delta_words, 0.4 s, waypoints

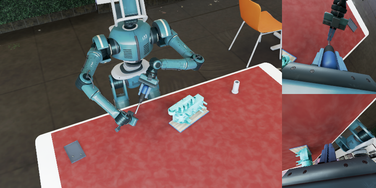R -143 1314 1221, 23 70 67, -85 -20 50, 2. L -71 1185 1294, -41 82 -39, -87 -22 45, 35. Base. Camera 1454, -5 67 74, 100 7 0

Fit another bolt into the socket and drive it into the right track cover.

R right 6 up 10 away 4 tipaway 1 ccw 2 tipleft 1 close 2 L right 1 up 2 tipaway 0 close 10 B500499500
